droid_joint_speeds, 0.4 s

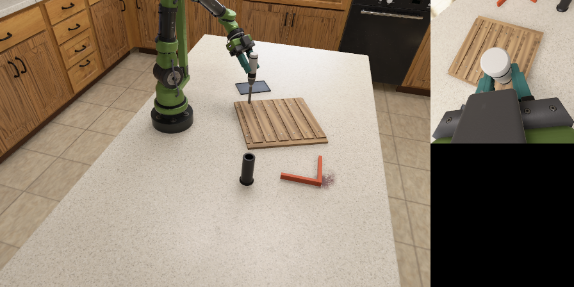R joints -53 2 8 127 -75 80 101, 277 170 200, 60 -41 -69, -57 -82 0, 33. Camera 465 -930 772, -22 72 -66, 95 30 1

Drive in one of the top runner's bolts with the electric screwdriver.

[-0.05, 0.17, 0.03, -0.15, 0.15, 0.63, 0.26, 0.75]
